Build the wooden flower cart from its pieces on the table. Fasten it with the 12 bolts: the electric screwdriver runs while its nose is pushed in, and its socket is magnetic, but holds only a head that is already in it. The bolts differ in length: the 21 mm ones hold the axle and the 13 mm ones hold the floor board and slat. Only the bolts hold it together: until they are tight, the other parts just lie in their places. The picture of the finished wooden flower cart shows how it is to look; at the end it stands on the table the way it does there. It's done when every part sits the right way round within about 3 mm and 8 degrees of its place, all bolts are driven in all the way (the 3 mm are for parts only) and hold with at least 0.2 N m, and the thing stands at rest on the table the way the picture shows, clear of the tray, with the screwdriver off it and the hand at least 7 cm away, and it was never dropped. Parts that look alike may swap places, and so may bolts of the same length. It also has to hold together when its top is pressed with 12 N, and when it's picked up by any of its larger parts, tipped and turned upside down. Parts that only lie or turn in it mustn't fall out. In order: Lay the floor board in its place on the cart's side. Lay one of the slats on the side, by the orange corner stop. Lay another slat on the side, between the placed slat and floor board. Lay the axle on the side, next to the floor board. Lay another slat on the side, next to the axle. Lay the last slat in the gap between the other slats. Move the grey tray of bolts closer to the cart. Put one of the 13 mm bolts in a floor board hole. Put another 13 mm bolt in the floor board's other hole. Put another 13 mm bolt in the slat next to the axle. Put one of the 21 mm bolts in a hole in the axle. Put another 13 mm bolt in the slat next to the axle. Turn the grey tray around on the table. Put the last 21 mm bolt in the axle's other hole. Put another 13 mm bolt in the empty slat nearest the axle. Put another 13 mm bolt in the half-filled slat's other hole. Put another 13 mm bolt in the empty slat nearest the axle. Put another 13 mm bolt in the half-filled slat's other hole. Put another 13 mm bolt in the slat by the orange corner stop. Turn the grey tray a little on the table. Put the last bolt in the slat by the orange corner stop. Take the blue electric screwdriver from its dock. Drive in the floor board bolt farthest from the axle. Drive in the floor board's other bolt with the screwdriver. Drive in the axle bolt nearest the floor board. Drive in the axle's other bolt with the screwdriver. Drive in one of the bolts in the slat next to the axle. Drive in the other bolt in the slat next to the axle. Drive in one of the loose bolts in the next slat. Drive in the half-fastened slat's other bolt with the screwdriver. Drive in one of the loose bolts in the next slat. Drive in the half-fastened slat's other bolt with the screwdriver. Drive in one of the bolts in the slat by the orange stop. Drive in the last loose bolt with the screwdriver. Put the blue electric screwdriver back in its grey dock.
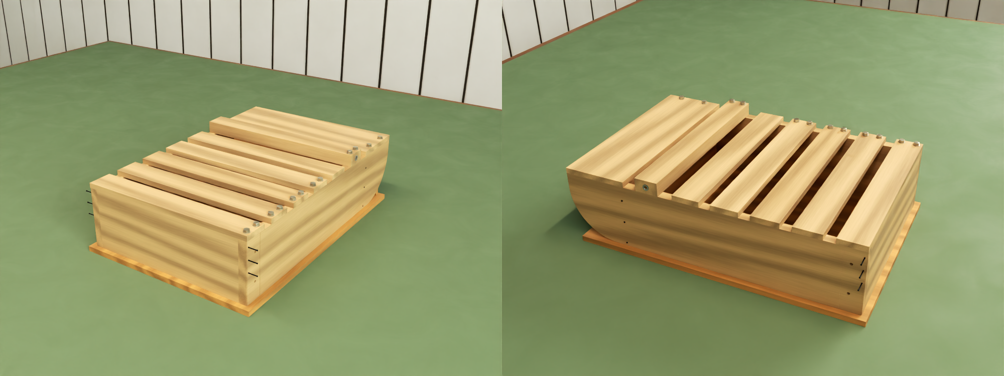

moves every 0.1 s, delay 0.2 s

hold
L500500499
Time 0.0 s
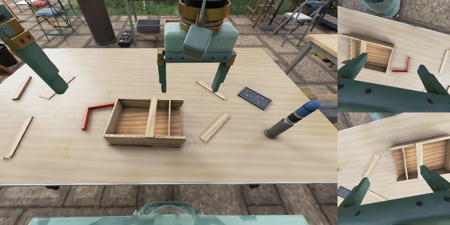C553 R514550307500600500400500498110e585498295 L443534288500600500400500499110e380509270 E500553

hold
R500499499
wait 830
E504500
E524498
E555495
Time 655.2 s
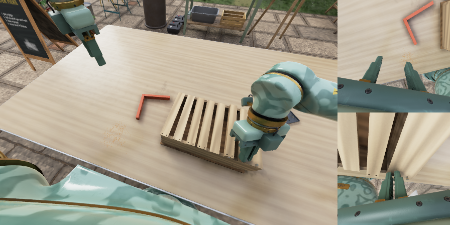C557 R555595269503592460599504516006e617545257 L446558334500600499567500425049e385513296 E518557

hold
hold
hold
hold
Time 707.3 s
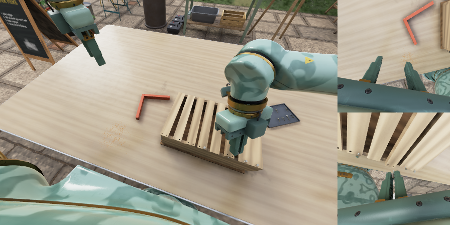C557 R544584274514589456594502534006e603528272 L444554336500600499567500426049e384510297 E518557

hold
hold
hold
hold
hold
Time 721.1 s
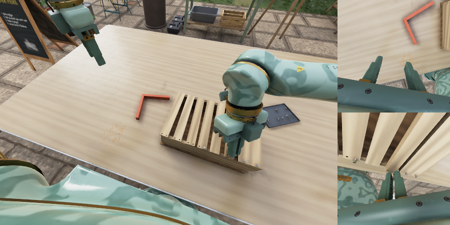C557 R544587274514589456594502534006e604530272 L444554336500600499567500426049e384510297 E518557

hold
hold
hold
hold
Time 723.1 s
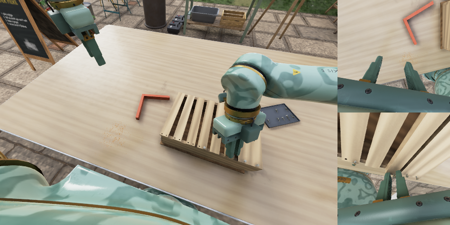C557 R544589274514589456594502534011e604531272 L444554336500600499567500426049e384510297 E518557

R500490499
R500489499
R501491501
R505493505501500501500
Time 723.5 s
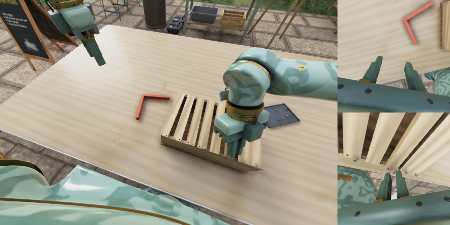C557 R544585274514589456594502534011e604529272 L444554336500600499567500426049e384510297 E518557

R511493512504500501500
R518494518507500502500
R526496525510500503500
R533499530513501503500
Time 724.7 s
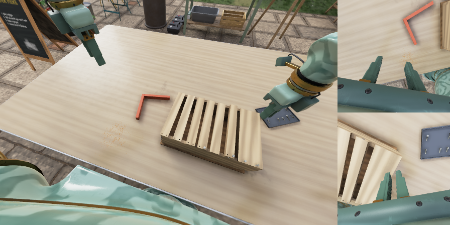C557 R582585307498600505595500532011e625528245 L444554336500600499567500426049e384510297 E518557

R545510523521501506500
R544510521522501507500
R544511519523501507500
R544512514523501507500
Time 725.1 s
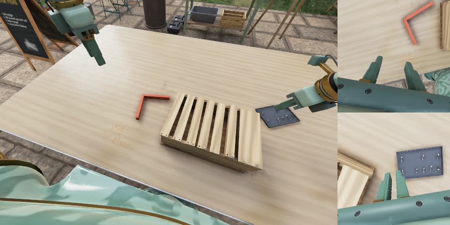C557 R601589318490593535595499531011e631535230 L444554336500600499567500426049e384510297 E518557

R544513508524501508500
R542515503524501508500
R538517499523501507500
R533518497521501506500
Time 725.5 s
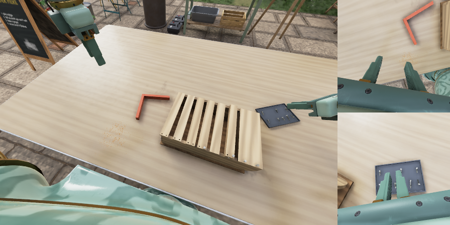C557 R620595322480575563595500530011e632542215 L444554336500600499567500426049e384510297 E518557

R526517496516501505500
R518515496511501503500
R509512498506501502500
R503508499
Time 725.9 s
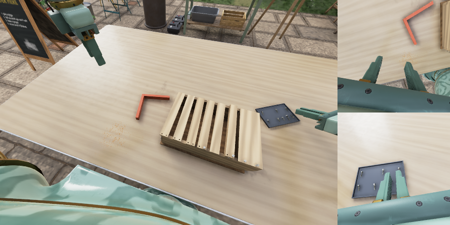C557 R631602321476557579596500529011e632547210 L444554336500600499567500426049e384510297 E518557

R500503500
hold
hold
hold
hold
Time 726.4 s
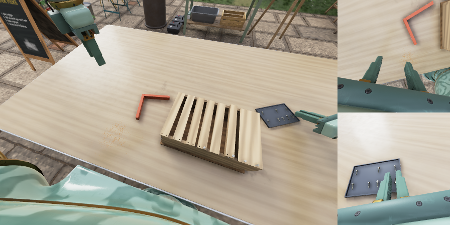C557 R632604321476555580596500529011e631549210 L444554336500600499567500426049e384510297 E518557

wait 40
R500498500
R500495499
R500493497
R501492494
R502492491
R503493490
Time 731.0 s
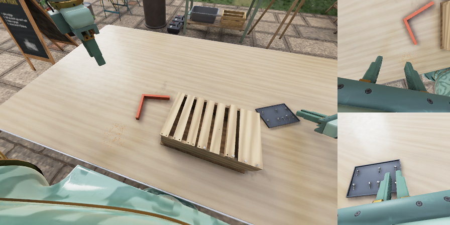C557 R632602320476555580596500529011e632547208 L444554336500600499567500426049e384510297 E518557

R504496491
R502498494
hold
R500500499
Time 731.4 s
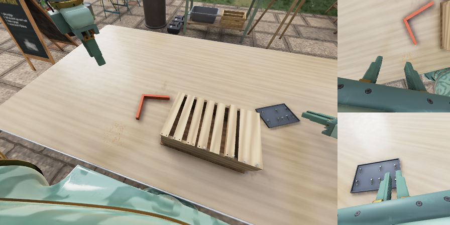C557 R633600316476555580596500529011e632545205 L444554336500600499567500426049e384510298 E518557

hold
hold
hold
hold
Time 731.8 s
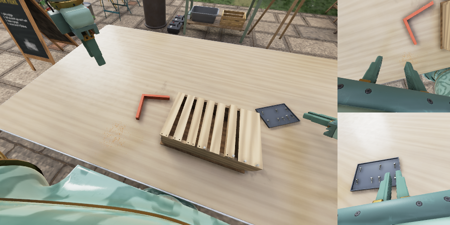C557 R633600316476555580596500529011e632545205 L444554336500600499567500426049e384510297 E518557

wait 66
R500499500
R499497502
R498498504
R497501507
R497505509
R498509510501501499500
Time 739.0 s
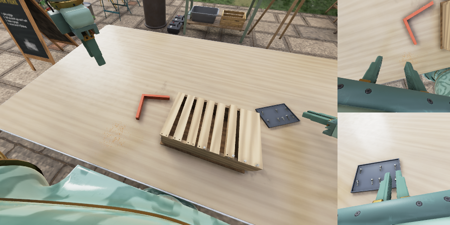C557 R633600318476555580596500529011e632546207 L444554336500600499567500426049e384510297 E518557

R498510508
R498508504500500500500
R499505501
R500503499
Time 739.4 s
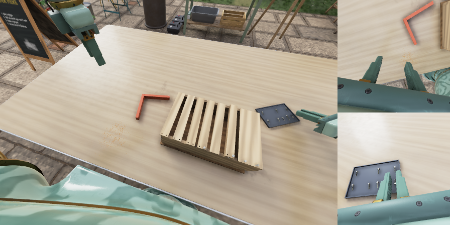C557 R632604321476555580596499528011e631549210 L444554336500600499567500426049e384510297 E518557

hold
hold
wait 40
R500501500500502500500
R500502500500504500500
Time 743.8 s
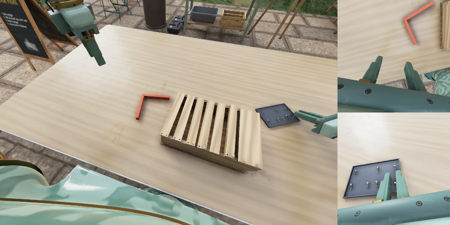C557 R632605321476555580596500528011e631549210 L444554336500600499567500426049e384510297 E518557

R500504499500507500500
R500507499500509500500
R499506500501507500500
R500505501501504500500
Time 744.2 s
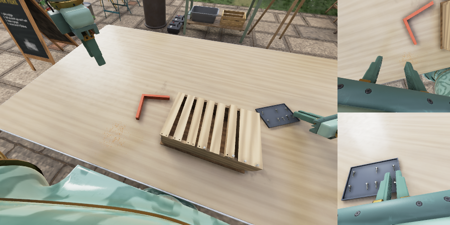C557 R632607321483555582598500521011e631548210 L444554336500600499567500426049e384510297 E518557

R500503500500502500500e500496503
hold
R499499498
R498501497
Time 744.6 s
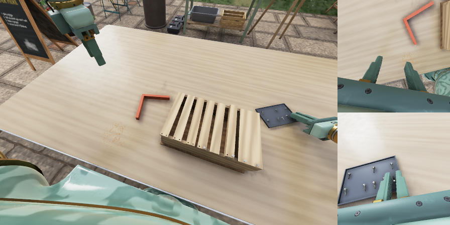C557 R632609322487554583599500515011e631547210 L444554336500600499567500426049e384509297 E518557

R498499499
R498499499
hold
hold
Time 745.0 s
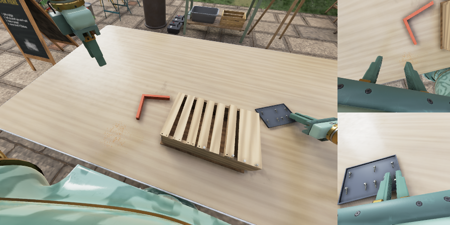C557 R633612319488554583599500515011e633551208 L446558334500600499567500425049e385513296 E518557

R500501500
R499501500
R499501500
hold
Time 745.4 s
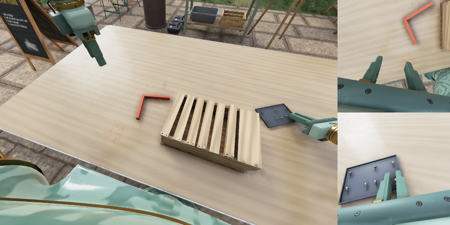C557 R633613319487554583599500515011e633551208 L446558334500600499567500425049e385513296 E518557

hold
R500499499500500500496
hold
hold
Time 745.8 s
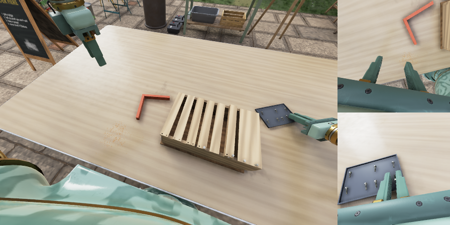C557 R632613319487555583599500515011e633551208 L446558334500600499567500425049e385513296 E518557

R500499500500500500497
hold
hold
hold
